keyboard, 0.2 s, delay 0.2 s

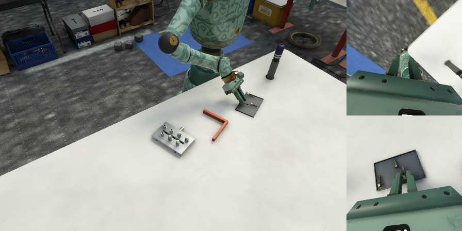R 348 881 907, 56 71 -43, -61 0 -79, 13. L 785 644 1426, 0 100 1, -41 1 -91, 24. Base. Camera 911, 0 74 67, 100 0 0

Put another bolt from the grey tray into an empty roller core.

R> x13
